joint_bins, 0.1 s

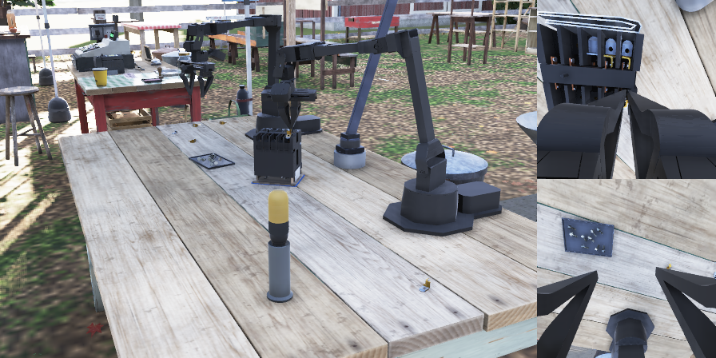R joints 20 -3 96 -1 85 0, 387 -350 211, 4 0 -100, 35 -94 1, 66. L joints 63 14 82 5 82 -66, 240 75 166, -7 -5 -100, -78 62 2, 2. Camera 897 1483 525, -36 -88 -31, -92 39 -2

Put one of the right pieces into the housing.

128 128 128 128 128 128 255 128 128 129 128 126 128 0
